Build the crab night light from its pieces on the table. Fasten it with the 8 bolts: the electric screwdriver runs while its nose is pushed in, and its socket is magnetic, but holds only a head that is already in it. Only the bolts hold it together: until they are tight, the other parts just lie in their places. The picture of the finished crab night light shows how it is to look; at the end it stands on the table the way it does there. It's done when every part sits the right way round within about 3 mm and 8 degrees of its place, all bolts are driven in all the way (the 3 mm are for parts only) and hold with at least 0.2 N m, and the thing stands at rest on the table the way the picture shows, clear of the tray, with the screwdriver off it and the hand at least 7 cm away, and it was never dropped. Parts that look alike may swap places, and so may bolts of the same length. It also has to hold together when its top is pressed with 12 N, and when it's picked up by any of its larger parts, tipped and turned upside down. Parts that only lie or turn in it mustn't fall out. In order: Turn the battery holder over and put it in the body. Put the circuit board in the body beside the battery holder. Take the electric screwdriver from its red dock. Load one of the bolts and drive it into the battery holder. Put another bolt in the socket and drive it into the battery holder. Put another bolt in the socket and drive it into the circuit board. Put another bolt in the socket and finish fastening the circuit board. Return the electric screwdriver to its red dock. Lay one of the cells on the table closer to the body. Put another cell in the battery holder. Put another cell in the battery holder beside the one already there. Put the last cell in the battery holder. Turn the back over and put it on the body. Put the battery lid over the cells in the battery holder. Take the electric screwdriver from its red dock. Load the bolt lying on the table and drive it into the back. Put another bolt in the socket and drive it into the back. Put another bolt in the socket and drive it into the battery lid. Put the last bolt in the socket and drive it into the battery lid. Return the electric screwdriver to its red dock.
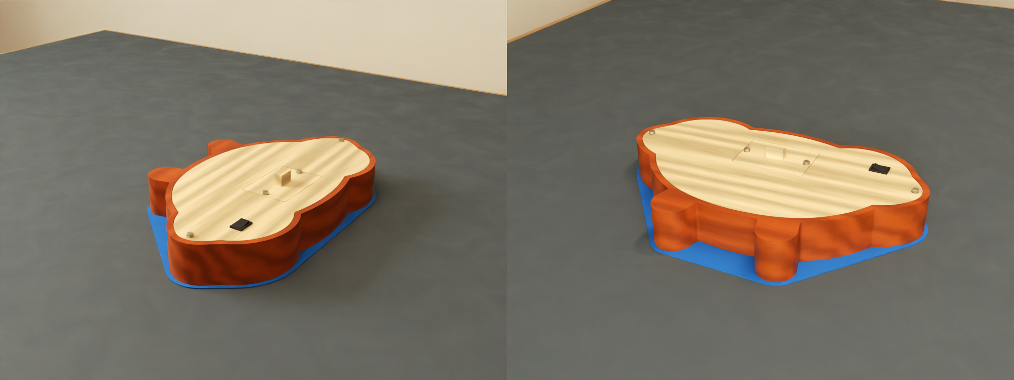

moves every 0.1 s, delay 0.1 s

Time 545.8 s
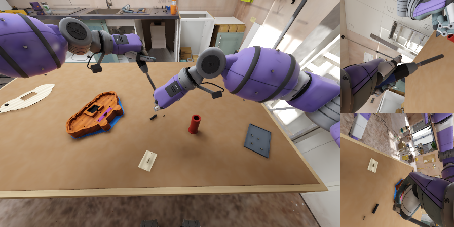C550 R493580328471583548419506441000t518539606i519551608m507545563r490543556e591544290 L475558372525577559410541485000t565404578i521464581m504467573r489473553e398524281 E500550

L518505494
L511509491499501498500
L509509490
L506508492
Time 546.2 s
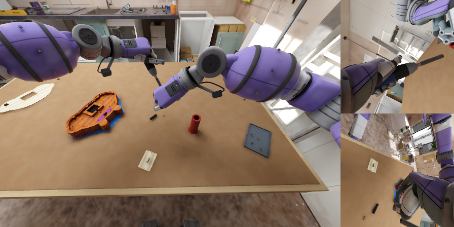C550 R493580328471583548419506441000t518539606i519551608m507545563r490543556e591544290 L482561369532577556412546487000t565404578i521464581m504467573r489473553e400528283 E500550

hold
L500501499
hold
hold
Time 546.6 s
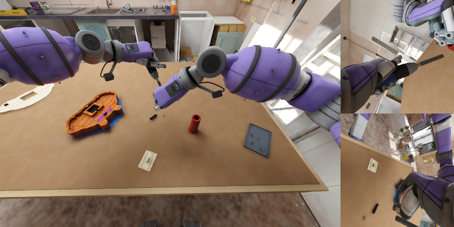C550 R493580328471583548419506441000t518539606i519551608m507545563r490543556e591544290 L483562367532577556412546487000t565404578i521464581m504467573r489473553e400528283 E500550

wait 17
Ri503485489
hold
hold
hold
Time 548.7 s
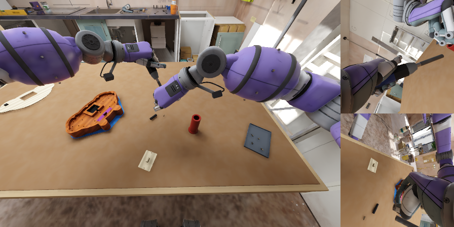C550 R493580328471583548419506441000t518539606i519551608m507545563r490543556e591544290 L483562367532577556412546487000t565404578i521464581m504467573r489473553e400528283 E500550

hold
hold
hold
hold
hold
hold
hold
hold
Ri503485488
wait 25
R500500501
R503502505
R506505510
R508507514 L500499500
R508507515
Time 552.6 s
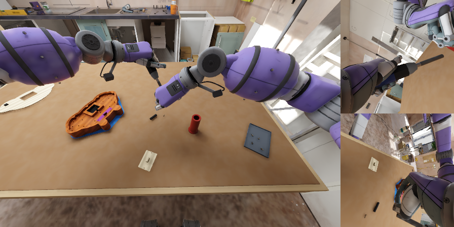C550 R494581330471583548419506441000t518539606i519551608m507545563r490543556e591544290 L483562367532577556412546487000t565404578i521464581m504467573r489473553e400528283 E500550

R506505514
R505503511
R502501506
R500498503
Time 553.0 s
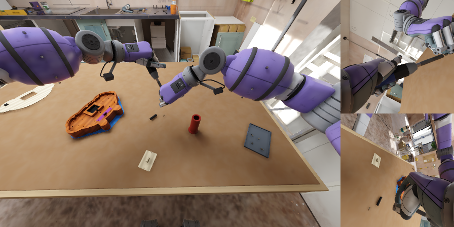C550 R497583336471583548420506441000t518539606i519551608m507545563r490543556e590546290 L483562368532577556412546487000t565404578i521464581m504467573r489473553e400528283 E500550

hold
hold
hold
hold
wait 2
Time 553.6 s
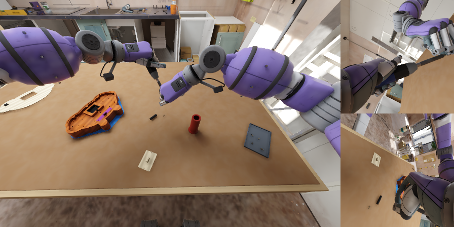C550 R497583337471583548419506441000t518539606i519551608m507545563r490543556e589546290 L483562368532577556412546487000t565404578i521464581m504467573r489473553e400528283 E500550

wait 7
R500499500
hold
R499499500
R499499500t501513492
R500499501
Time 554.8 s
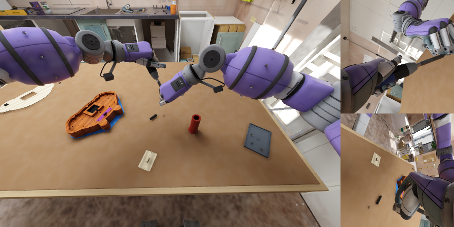C550 R497582337471583548419506441000t518539606i519551608m507545563r490543556e589546290 L483562368532577556412546487000t565404578i521464581m504467573r489473553e400528283 E500550

hold
R500499500
R499499500
R499499501
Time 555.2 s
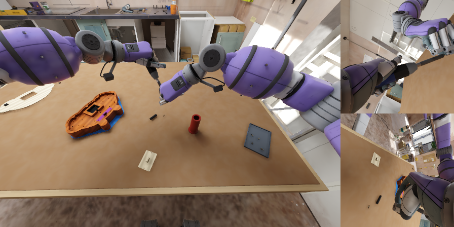C550 R497582337471583548419506441000t518539606i519551608m507545563r490543556e589545290 L483562368532577556412546487000t565404578i521464581m504467573r489473553e400528283 E500550

hold
R500499500
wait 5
Ri503485487
hold
R500500500
hold
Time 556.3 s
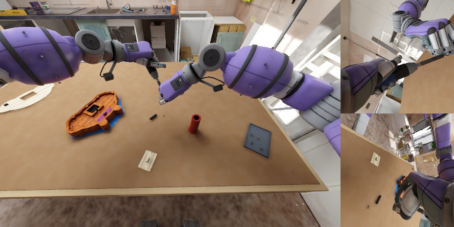C550 R497582337471583548419506441000t518539606i520551608m507545563r490543556e589545290 L483562368532577556412546487000t565404578i521464581m504467573r489473553e400528283 E500550

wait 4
R500500500502502498500
R499499499505506495500
R499499499506508494500
R499499499505508494500
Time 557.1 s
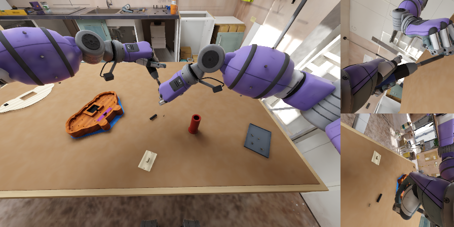C550 R500583337477582552417511445000t518539606i520551608m507545563r490543556e592545290 L487563367532577556412546488000t565404578i521464581m504467573r489473553e403530283 E500550

R499499499505508493500
R499499500506508493500
R499500500506509494500
R499500500505509494500
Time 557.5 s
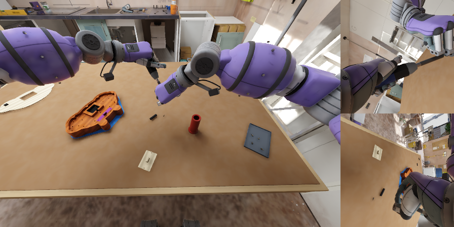C550 R497582337489580559413522455000t518539606i520551608m507545563r490543556e588540292 L484562367532577556412546487000t565404578i521464581m504467573r489473553e400528283 E500550

R499500499505508493500
R499501499506508493500
R499501499506508494500
R499500499505508494500
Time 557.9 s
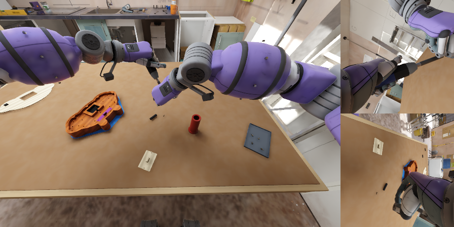C550 R497582338507574567411535470000t518539606i520551608m507545563r490543556e585538294 L483562367532577556412546487000t565404578i521464581m504467573r489473553e400528283 E500550

R499500499504506496500t501513493
hold
R500500500
hold
